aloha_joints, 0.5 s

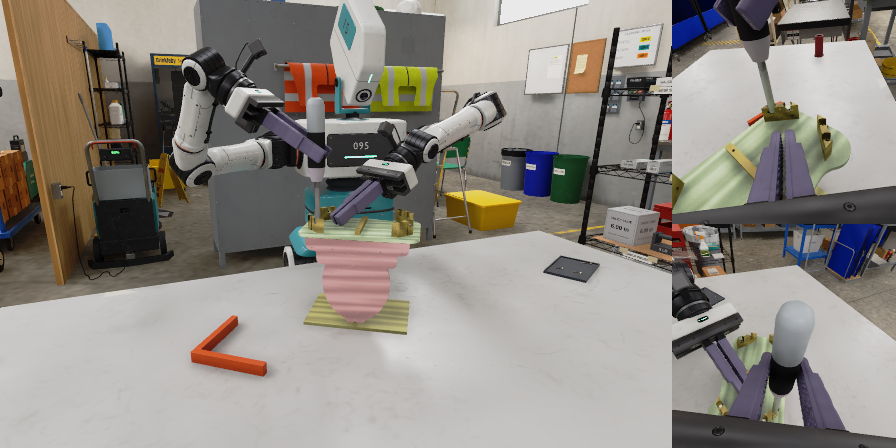R joints 84 49 -39 75 -75 87 -31, 590 -237 327, 41 72 -56, 87 -50 0, 32. L joints 113 10 -114 84 -48 14 -19, 553 -189 195, 30 -82 -49, -94 -35 0, 4. Torso joints 214. Base. Camera 1328 -427 409, -92 27 -27, 29 96 0
[1.975, 0.181, -1.989, 1.463, -0.833, 0.252, -0.323, 0.04, 1.468, 0.854, -0.680, 1.308, -1.313, 1.517, -0.534, 0.25, 0.214, 0.000, 0.000, 0.000]

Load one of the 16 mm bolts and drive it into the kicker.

[2.004, 0.180, -1.981, 1.458, -0.824, 0.286, -0.310, 0.09, 1.625, 0.782, -0.699, 1.173, -1.332, 1.614, -0.514, 0.00, 0.214, 0.000, 0.000, 0.000]
